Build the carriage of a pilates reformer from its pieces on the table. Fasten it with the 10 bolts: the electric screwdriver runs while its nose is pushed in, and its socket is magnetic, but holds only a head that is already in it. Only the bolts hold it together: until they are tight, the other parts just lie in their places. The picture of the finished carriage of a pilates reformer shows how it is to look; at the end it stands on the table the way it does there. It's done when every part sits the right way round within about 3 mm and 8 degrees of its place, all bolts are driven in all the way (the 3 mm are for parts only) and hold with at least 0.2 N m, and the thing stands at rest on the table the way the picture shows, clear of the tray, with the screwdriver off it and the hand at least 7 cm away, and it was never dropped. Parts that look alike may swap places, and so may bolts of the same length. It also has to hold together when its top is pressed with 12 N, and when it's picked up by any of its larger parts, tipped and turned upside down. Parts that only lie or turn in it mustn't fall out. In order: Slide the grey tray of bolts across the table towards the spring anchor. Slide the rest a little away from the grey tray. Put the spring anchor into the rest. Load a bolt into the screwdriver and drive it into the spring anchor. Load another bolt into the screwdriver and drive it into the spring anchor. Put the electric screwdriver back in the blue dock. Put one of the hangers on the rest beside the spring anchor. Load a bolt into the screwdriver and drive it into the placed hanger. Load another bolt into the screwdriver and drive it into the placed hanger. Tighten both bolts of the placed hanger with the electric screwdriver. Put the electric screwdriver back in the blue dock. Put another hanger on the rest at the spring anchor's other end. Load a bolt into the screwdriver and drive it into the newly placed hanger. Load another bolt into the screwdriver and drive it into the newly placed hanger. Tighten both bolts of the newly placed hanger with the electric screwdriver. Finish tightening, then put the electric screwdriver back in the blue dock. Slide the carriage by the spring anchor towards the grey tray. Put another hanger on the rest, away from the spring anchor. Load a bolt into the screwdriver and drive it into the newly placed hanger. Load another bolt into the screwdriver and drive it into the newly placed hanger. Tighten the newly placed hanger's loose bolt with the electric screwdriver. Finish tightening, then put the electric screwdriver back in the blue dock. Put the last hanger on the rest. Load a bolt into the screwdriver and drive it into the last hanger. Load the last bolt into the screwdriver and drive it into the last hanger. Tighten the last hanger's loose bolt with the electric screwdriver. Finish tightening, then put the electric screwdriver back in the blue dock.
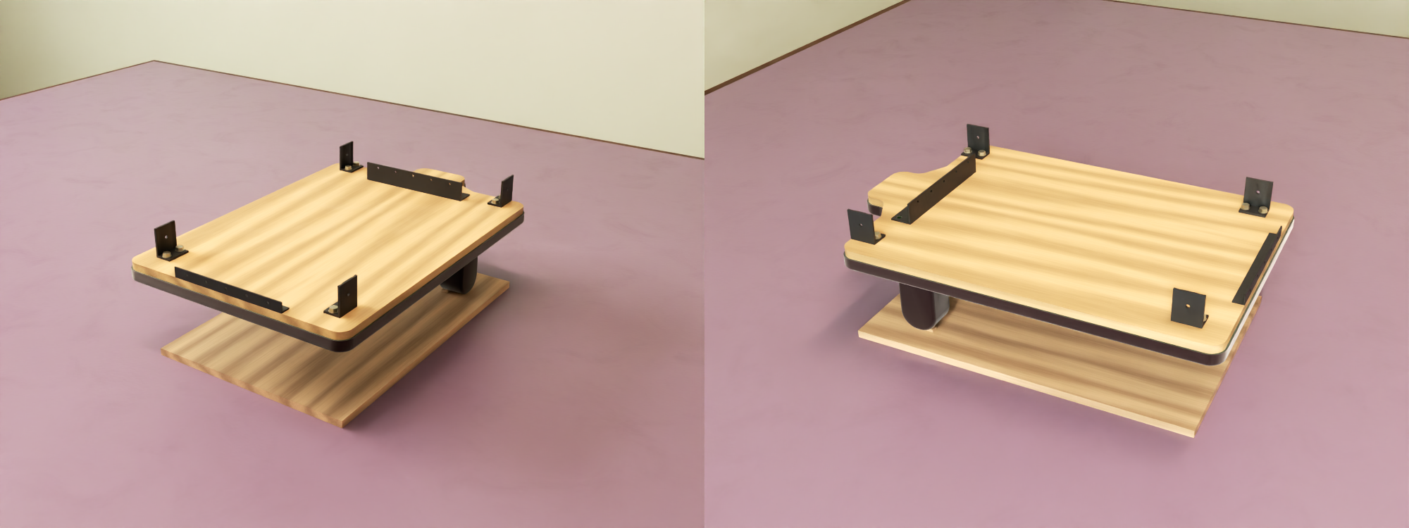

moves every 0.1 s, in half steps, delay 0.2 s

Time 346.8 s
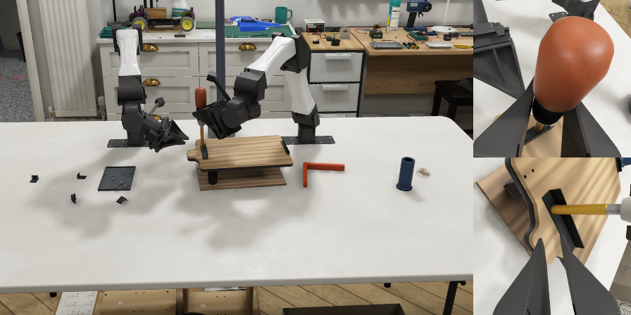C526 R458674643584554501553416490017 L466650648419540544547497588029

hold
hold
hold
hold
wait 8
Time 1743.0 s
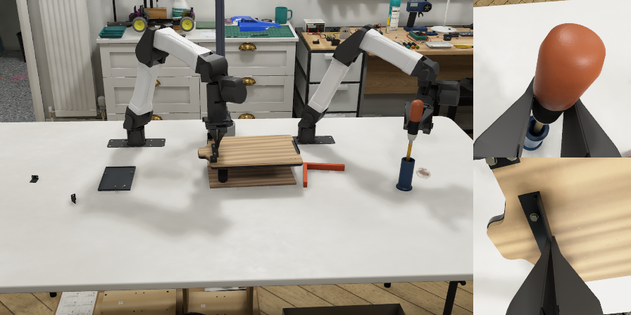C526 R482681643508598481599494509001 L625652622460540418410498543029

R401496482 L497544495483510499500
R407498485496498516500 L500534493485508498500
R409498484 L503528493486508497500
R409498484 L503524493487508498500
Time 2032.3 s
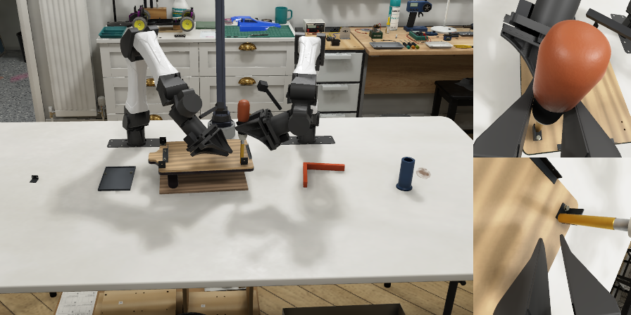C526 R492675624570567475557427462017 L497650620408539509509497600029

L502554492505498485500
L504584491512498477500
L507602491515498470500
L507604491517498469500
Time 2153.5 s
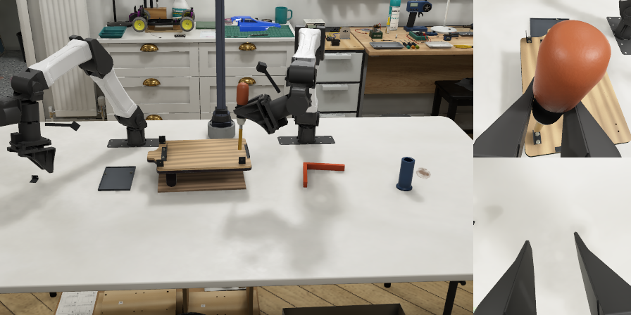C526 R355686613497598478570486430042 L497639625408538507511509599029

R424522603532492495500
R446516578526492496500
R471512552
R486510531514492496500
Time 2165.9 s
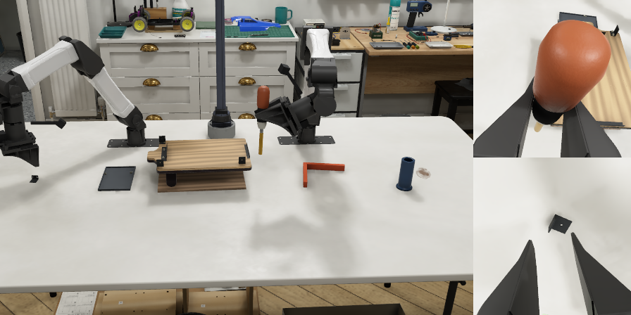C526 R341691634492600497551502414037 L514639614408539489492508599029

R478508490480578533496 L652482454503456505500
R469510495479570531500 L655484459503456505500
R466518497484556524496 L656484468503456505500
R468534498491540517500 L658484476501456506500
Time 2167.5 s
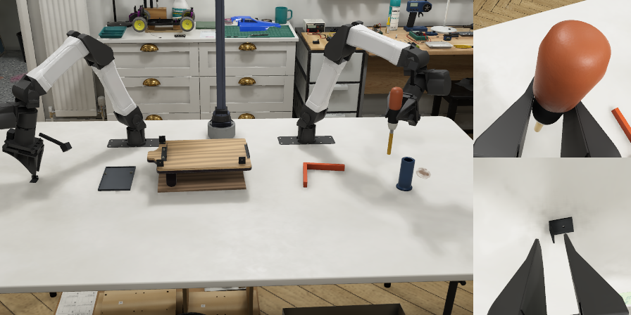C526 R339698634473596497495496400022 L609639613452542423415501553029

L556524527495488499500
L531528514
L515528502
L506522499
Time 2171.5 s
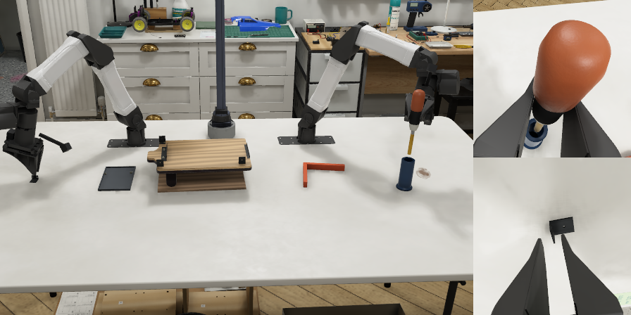C526 R339699634473596498495496400022 L625644622464542417408500540029

R500540507500498493496 L494542490485510502500
R500542507 L494558490485512502500
R500540504 L496566489485512502500
L496564489484512500500
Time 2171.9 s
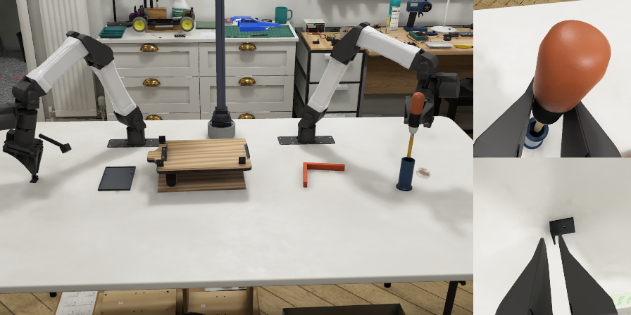C526 R338700634473596497495496400014 L625649622462542418409499542029

R501530502 L497556490483512499500
L498546492
R503526505 L499540494482510497500
L500540496485510498500
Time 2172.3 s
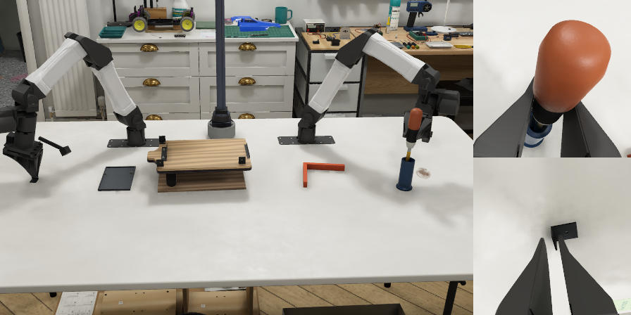C526 R338702634473596497495496400014 L625661622459543420411498545029

R504526507501496495496 L500538496
L500534496486508499500
R505524504501496495497 L500524496
L498514497486506499500
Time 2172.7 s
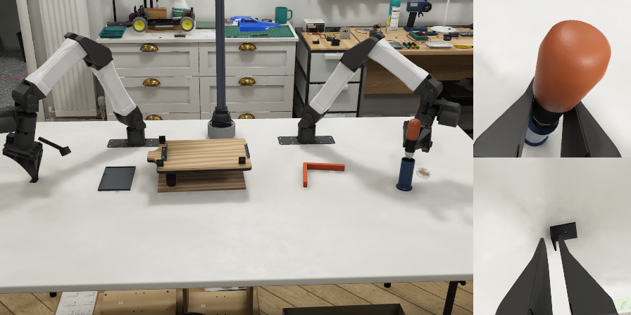C526 R338702634473596497495496400009 L625668622456543421412499548029

R505524504501498495497 L498506497
hold
hold
hold
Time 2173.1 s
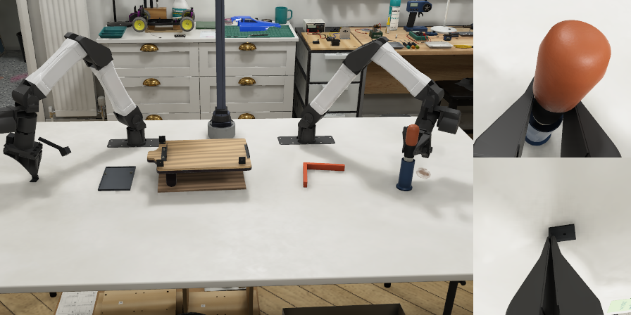C526 R338702634473596497495496400001 L625671622456543421413501550029

hold
R505524504501498495506
hold
hold
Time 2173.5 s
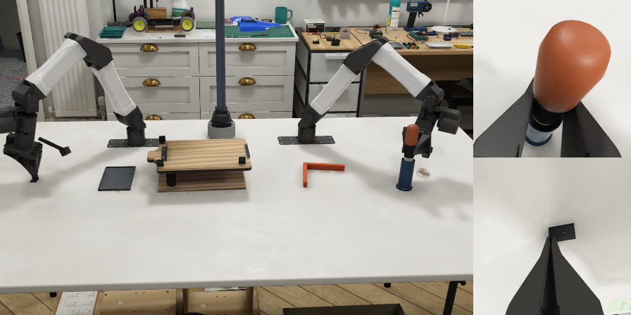C526 R338702634473596497495496400001 L625671622455543421413502550029

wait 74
R507516503 L500500496493500504500
R511488496497494499500 L501490497495500499500
R516458484490490503500 L500480500497500495540
R524436470485484506500 L501478502496500493540
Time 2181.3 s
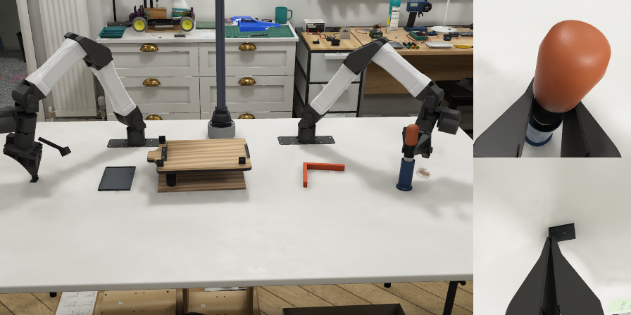C526 R338702634473596497495495400002 L625671622455542421413502550029

R535418456479478508500 L502478503498500492533
R561406438474464504500 L510476508499496491500
R591410425473452497500 L521474516501494490500
R620422420473440490500 L536474530501488490500
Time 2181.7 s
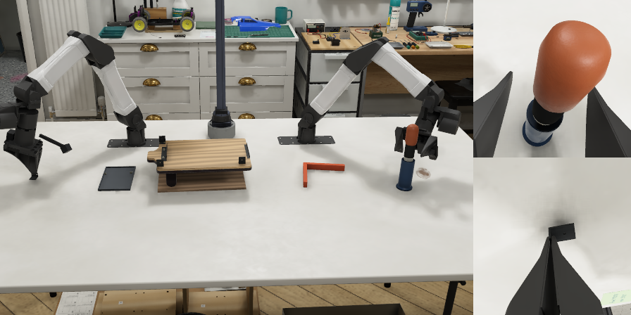C526 R340697631471595492500491400002 L625671622456542421413502549075

R642430418475434485500 L552474544500484488500
R655432424474428480500 L563470556500480484500
R665432433476426479500 L563464560498482478500
R667432445475426478500 L549448552496490465500
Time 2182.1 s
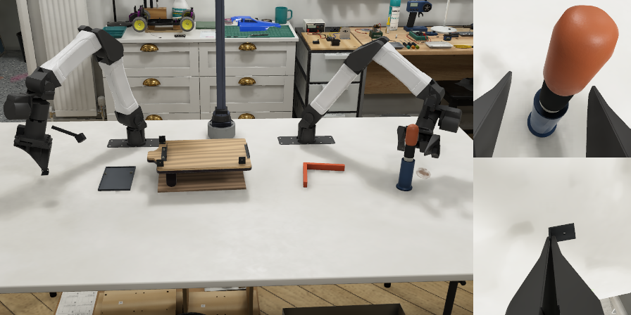C526 R355689620478595476524481405002 L630671625460542419411502545075

R667430457475424478500 L531430537493502449497
R669426467475424478500 L505408516490516432500
R672424477474424476500 L480390502488526417497
R674426488474424476500 L462382499487532408500
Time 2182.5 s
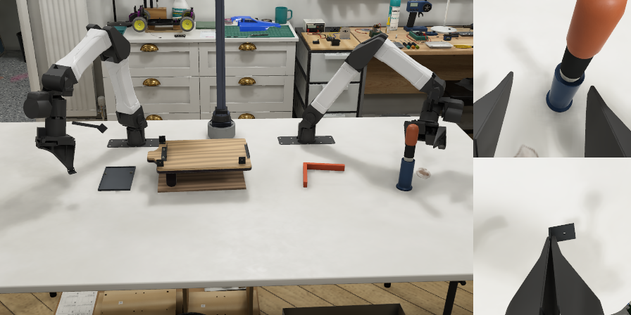C526 R378684612498593464551470419002 L638668632470544416409512539072

R676426498475422473500 L451384499490536404500
R673428509476422472500 L445390498491538403500
R671430522477422469500 L444400500493538402496
R669430534477422469500 L444410503496538403500
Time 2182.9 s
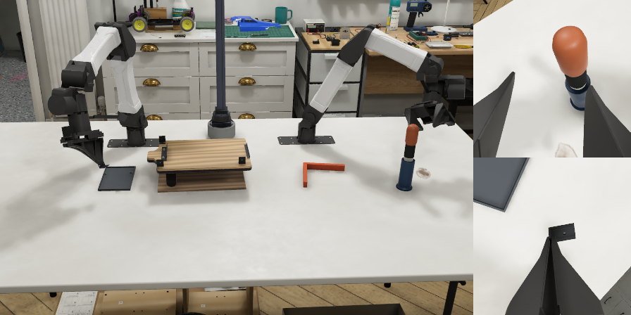C526 R405677610525589461573456447002 L633652631478549416429551548069

R669430546478422467500 L439416503496538403500
R669428558480422466500 L436420501497540404500
R666434569482422462500 L434424499497542404496
R663450575490424459500 L431428497499544405500
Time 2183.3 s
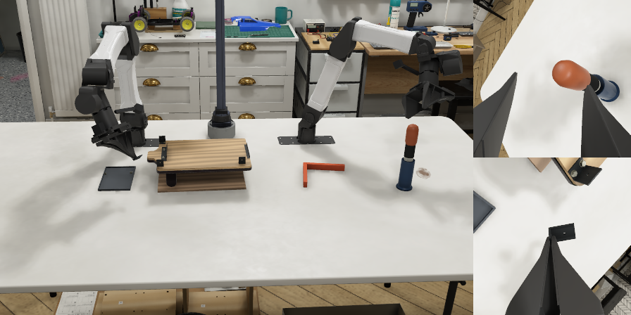C526 R429672615549581469579444477002 L626640630485553417465576555065

R657462581494424459500 L431434497499544405500
R653464589498426457500 L427440494500544407500
R644462594500426456500 L421444493500546409495
R627460597502432457500 L419448490500546409500
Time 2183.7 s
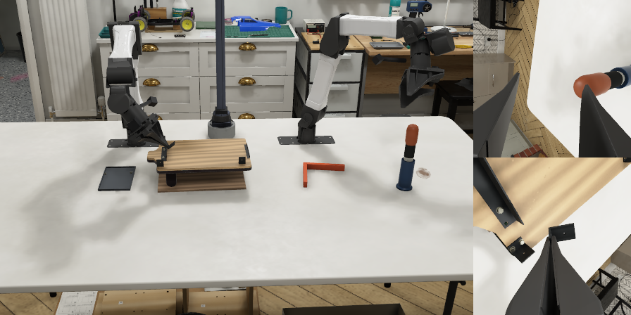C526 R452668625569571487572431507002 L616631628490556418509583555061

R607462590503438461500 L418450483498548410500
R582464575503452466500 L417450477495550410500
R558468554503464473500 L415450471494550411495
R534476533 L408456466490552413500
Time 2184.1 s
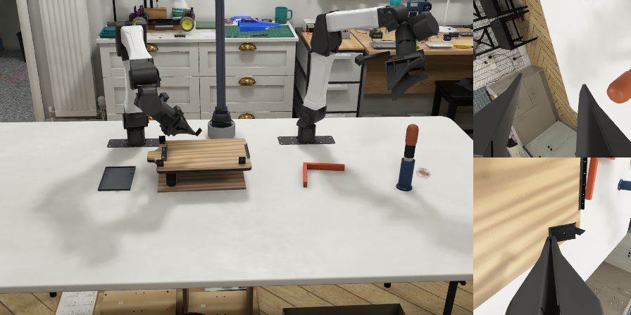C526 R469664639580559511555421526002 L603625623492557419551573546056

R519484517502486487500 L398464465489554416497
L391470465489554418500
L388474460485556420500
L384490450486558425500
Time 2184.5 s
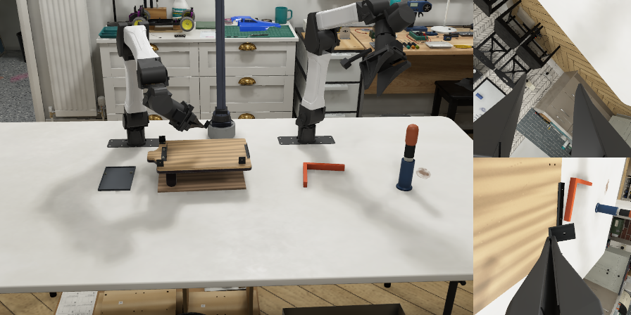C526 R472662643582554517548417529002 L585623616487559420582551524048

L380506443486558429495
L374522449488560433500
L370534456488560437500
L368540466489558442500
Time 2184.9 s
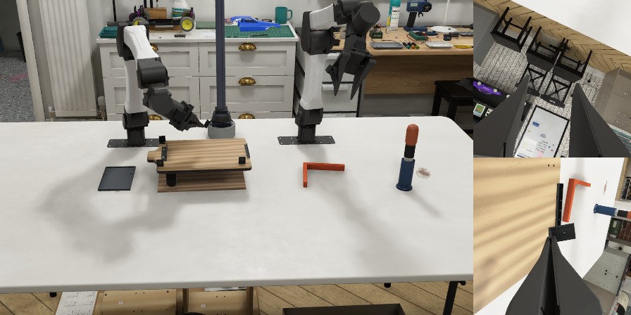C526 R472661643583554517548417530002 L562625610478561424596526493043

L368546474490558443495
L364546483488558444500
L361544489486560445500
L361546501483564447500
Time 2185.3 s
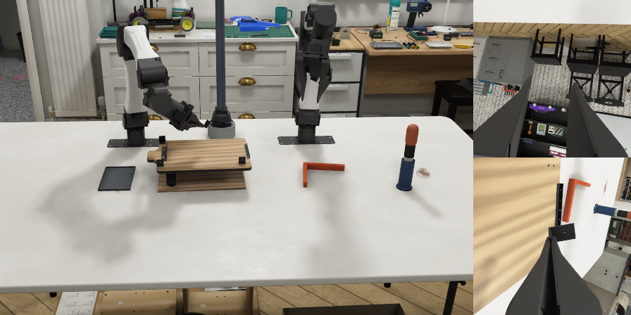C526 R472661643583554517548417530002 L542628609470563428594505465038

L364546513481566448495
L373532529475566450500
L381518543469568451497
L388516550465570453500
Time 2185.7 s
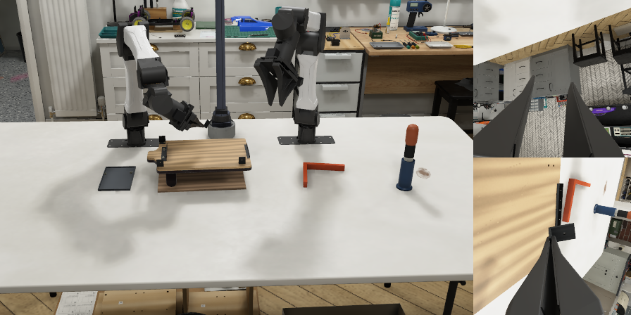C526 R472661643583554517548417530002 L518632612461565435576484437033

L397518554464572454500
L408518557462572455500
L419514560459574459495
L425510565460580463500
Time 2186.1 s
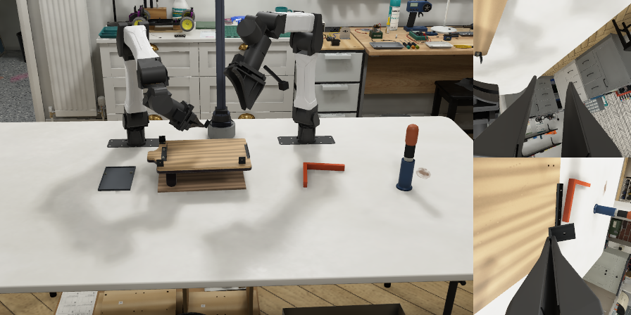C526 R472661643583554517548417530002 L497639623452569446539462416030

L432512570460584468497
L439512569461586470500
L443516569460586472500
L448516568459588473500
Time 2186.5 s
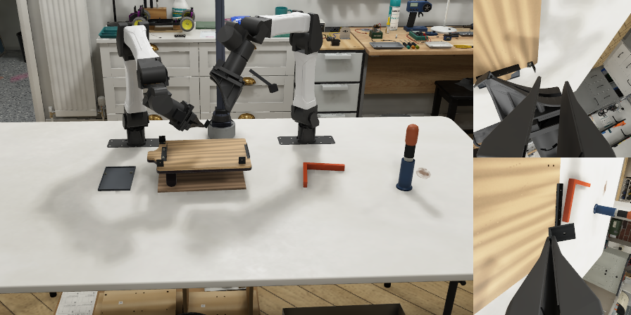C526 R472661643583554517548417530002 L486645634446572457499448415022

L452516568461588477495
L459514564460584480500
L464508556463578485500
L469502546469566491500
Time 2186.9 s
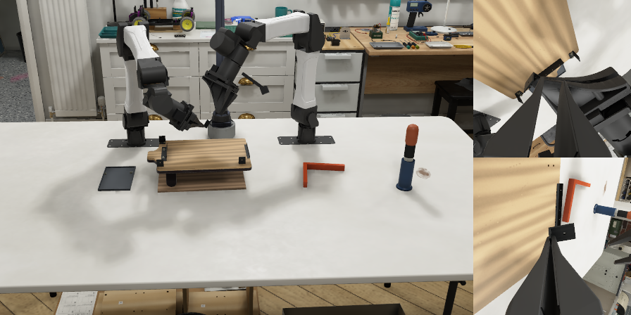C526 R472661643583554517548417530002 L480650643444575467464441428017

L475496536476552495500
hold
L486486515488524503500
hold
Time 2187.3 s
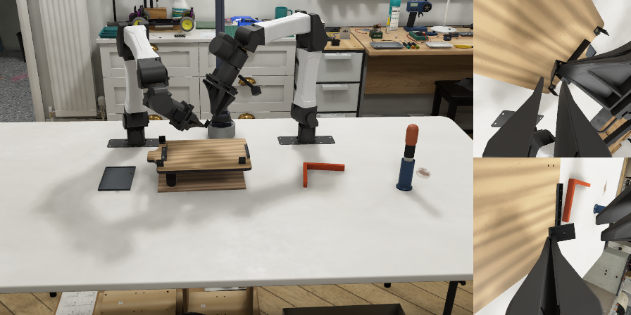C526 R472661643583554517548417530002 L477653649442577474441438448017

hold
hold
hold
hold
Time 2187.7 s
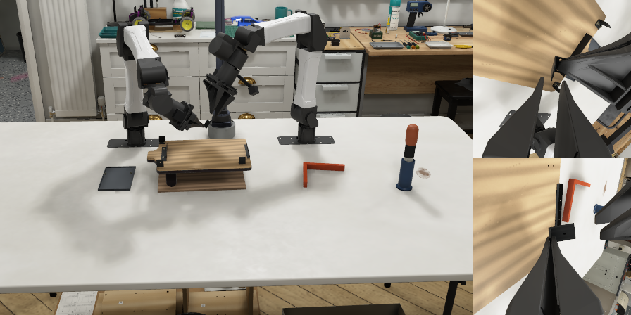C526 R472661643583554517548417530002 L476653649441577475438437453017

hold
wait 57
L493490509497506507503
L491506501497504502500
L489526493497502495496
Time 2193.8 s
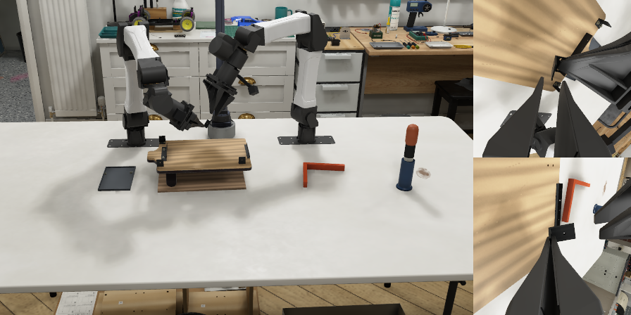C526 R472661643583554517547417530002 L476653649441577475438437453020

L484536489
L480544486497502495497
L476550484495502496500
L476550484
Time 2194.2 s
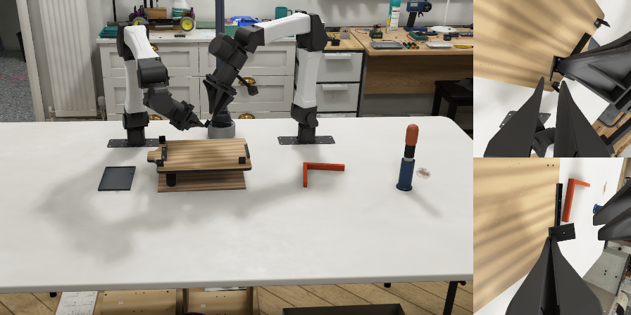C526 R472661643583554517547417530002 L475654648441577475438437453013

L478540483493502497500
L479530484
hold
hold
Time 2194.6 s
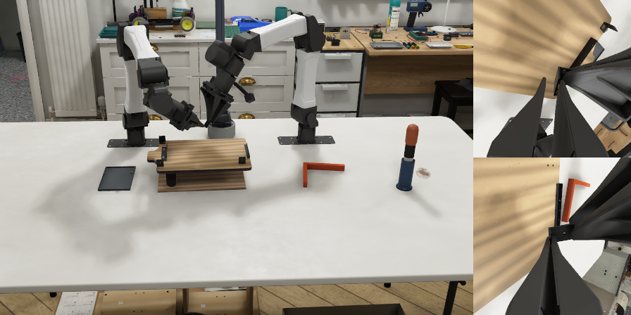C526 R472661643583554517547417530002 L473659647442577475437438453013

hold
hold
hold
L495524496497502495496
hold
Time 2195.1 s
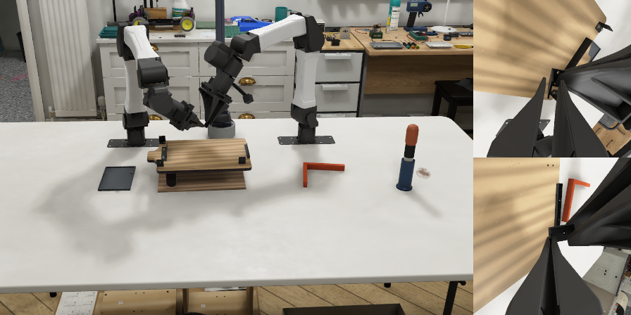C526 R472661643583554517547417530002 L472659646441576474438436454013

L496524498497502495497
L496522498
L495520496497502495497
hold
